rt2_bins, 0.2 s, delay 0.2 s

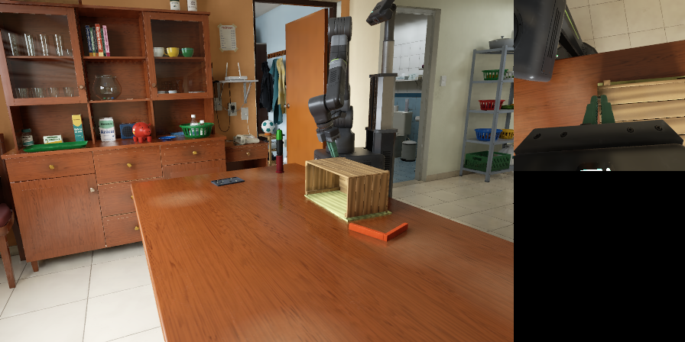R 184 303 934, -34 -9 -94, -26 97 0, 6. Base. Camera 626 1699 1210, -7 -97 -23, -100 8 -3

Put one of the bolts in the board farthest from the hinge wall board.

0 128 128 128 128 128 128 209 128 128 128
